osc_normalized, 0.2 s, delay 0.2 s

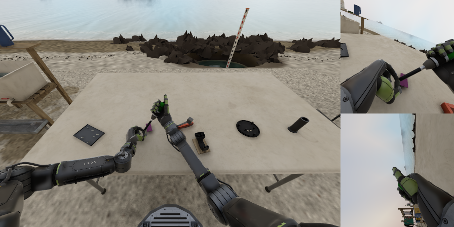R 569 91 206, 17 69 70, 96 4 -26, 0, tips 66 95 80, 22 45 82, 5 38 74, -11 35 70, -29 47 76. L 510 145 37, 64 -56 -52, -72 -68 -14, 0, tips 18 -40 106, 19 -53 107, 7 -45 63, -10 -43 56, -22 -41 51. Base. Head 0 45. Camera 104 2 587, 71 0 -71, 0 -100 0

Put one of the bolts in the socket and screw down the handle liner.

[-0.006, 0.007, -0.009, 0.000, 0.000, 0.000, 1.00, 0.000, 0.000, 0.000, 0.000, 0.000, 0.000, 0.000, 0.000, 0.000, 0.000, 0.000, 0.000, 0.000, 0.000, 0.000, 0.000, 0.000, 0.000, 0.000, 0.000, 0.000, 0.99, 0.000, 0.000, 0.000, 0.000, 0.000, 0.000, 0.000, 0.000, 0.000, 0.000, 0.000, 0.000, 0.000, 0.000, 0.000, 0.000, 0.000, 0.000, 0.000, 0.000]
